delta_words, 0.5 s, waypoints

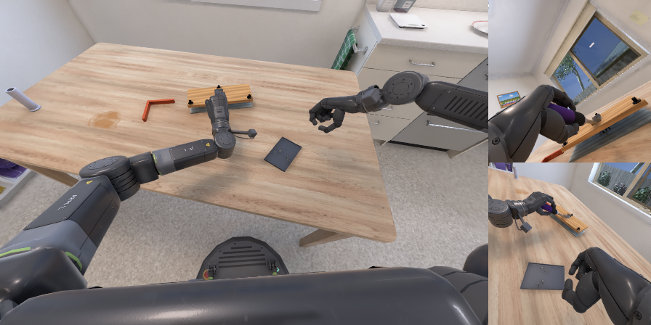R 242 401 388, -27 95 -15, -54 -2 84, 2, tips 17 35 106, 18 59 107, 6 43 74, -10 40 66, -22 39 60. L -92 428 549, -18 50 85, 8 86 -50, 23, tips 15 -26 124, 24 -63 125, 6 -64 125, -10 -43 56, -22 -42 51. Base. Head -3 53. Camera 556, 0 85 53, 100 0 0

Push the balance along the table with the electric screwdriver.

R tipaway 0 close 1t500500500i500500500m500500500r500500499l500500500 L left 3 up 1 away 15 tipaway 0 close 15t502474491i498510497m500508497r500500500l500500500 B500500500
